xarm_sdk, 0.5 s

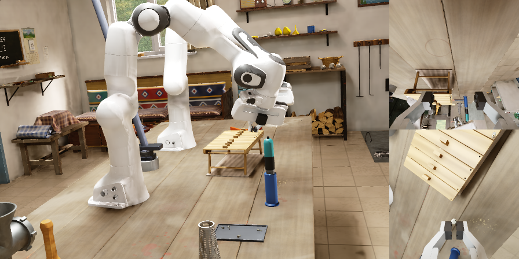R 500 -138 197, -37 18 -91, 86 44 -27, 6. L 531 337 164, -5 -42 -91, 99 -11 0, 60. Camera 720 -1784 579, -26 94 -22, 97 24 -9
right.set_servo_cartesian([499.8, -137.8, 196.6, -163.7, -18.4, 111.7])
right.set_gripper_position(65)
left.set_servo_cartesian([531.0, 337.0, 164.4, 180.0, 24.7, 83.7])
left.set_gripper_position(639)

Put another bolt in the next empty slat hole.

right.set_servo_cartesian([499.8, -62.5, 171.0, -171.0, -28.9, 148.7])
right.set_gripper_position(0)
left.set_servo_cartesian([530.9, 337.1, 164.3, 180.0, 24.7, 83.7])
